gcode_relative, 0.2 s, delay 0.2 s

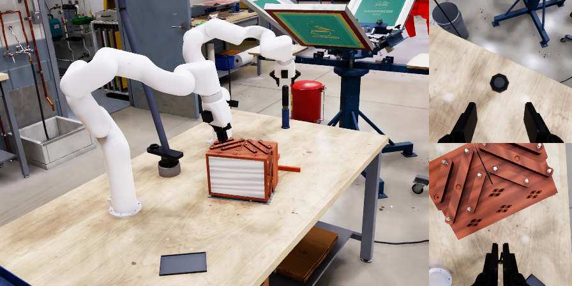R 381 -96 292, 7 19 -98, 99 -15 4, 6. L 219 688 270, -22 45 -87, 90 44 0, 62. Camera 1299 -1315 907, -57 73 -39, 80 59 -7

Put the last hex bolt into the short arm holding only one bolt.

T1 G91 G1 X-11.2 Y9.7 Z-1.6 A-0.5 B0.1 C8.4 S0.2
